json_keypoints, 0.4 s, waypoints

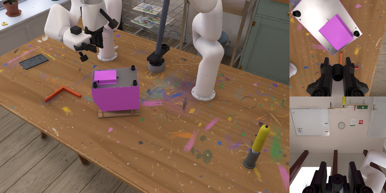R 425 -62 345, 0 100 1, -100 0 1, 34. L 426 -43 394, 0 0 -100, 100 -1 0, 17. Camera 1132 649 928, -63 -41 -66, -55 84 1
{"right": {"points": [425.3, -181.7, 344.6, 452.3, -61.7, 345.1, 398.4, -61.7, 345.4]}, "left": {"points": [425.4, -42.9, 513.6, 444.1, -42.8, 393.7, 407.4, -42.6, 393.5]}}

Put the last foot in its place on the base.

{"right": {"points": [425.3, -213.5, 345.3, 452.4, -93.6, 343.3, 398.5, -93.5, 343.6]}, "left": {"points": [421.2, -54.3, 511.6, 431.4, -55.4, 391.7, 411.6, -53.0, 391.6]}}
